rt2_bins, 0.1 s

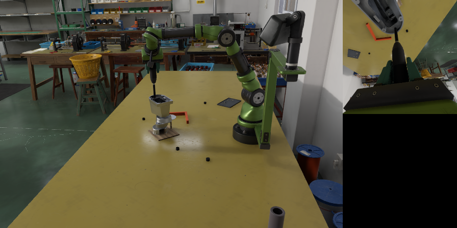R 481 -43 326, 16 -55 -82, 96 28 -1, 37. Camera 173 1244 648, 16 -91 -39, -99 -16 -4

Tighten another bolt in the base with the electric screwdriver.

0 128 128 128 128 128 128 181
